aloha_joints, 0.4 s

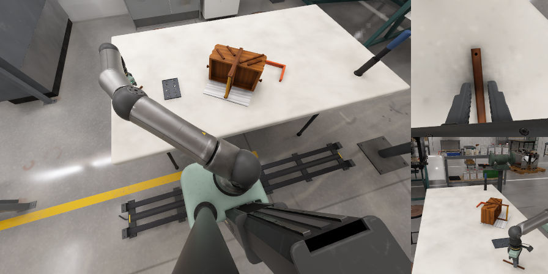R joints -52 70 -55 52 58 82 54, 610 386 17, -10 10 -99, 70 71 0, 21. Torso joints 396. Base. Camera -11 133 623, 39 -11 -91, -28 -96 0
[-0.912, 1.224, -0.955, 0.913, 1.019, 1.426, 0.947, 0.19, 0.396, 0.000, 0.000, 0.000]

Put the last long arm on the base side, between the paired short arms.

[-0.912, 1.230, -0.958, 0.912, 1.027, 1.426, 0.944, 0.19, 0.395, 0.000, 0.000, 0.000]
